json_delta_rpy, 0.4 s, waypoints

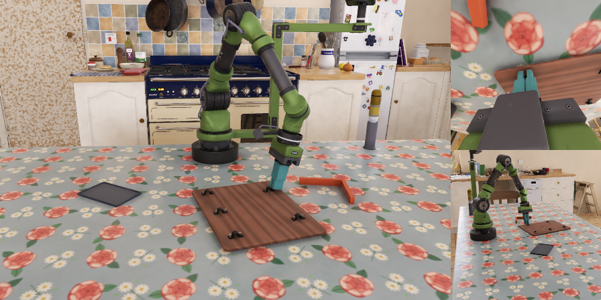R 328 151 28, 5 -21 -98, 98 22 0, 6. Camera 1259 -83 433, -95 9 -31, 9 100 1

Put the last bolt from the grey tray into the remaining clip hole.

{"arm": {"position": {"x": 0.2, "y": 0.0, "z": -3.2}, "grip": 0.00}}
